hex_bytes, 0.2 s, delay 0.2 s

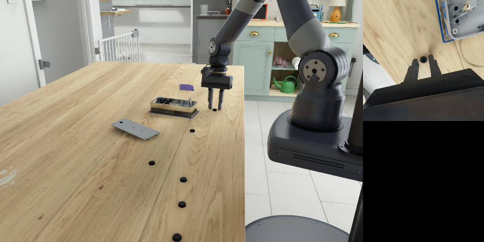R 129 411 1151, -5 99 -14, -93 0 37, 27. Base. Camera 429, 0 38 93, 100 0 0

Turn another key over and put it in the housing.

80980A80980478D800B9E800800800
